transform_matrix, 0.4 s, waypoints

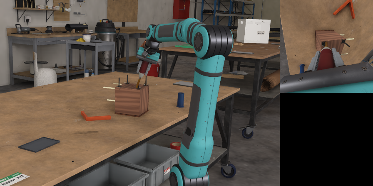R 491 -305 258, 40 -13 -91, 83 47 29, 35. Base. Camera -501 1337 555, 51 -83 -21, -85 -53 3
matrix: -0.389 0.832 0.395 0.491 0.873 0.471 -0.131 -0.305 -0.295 0.294 -0.909 0.258; gripper: 0.035
base: 0.000 0.000 0.000

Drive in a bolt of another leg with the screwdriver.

matrix: -0.573 0.720 0.393 0.492 0.740 0.660 -0.131 -0.306 -0.354 0.216 -0.910 0.254; gripper: 0.000
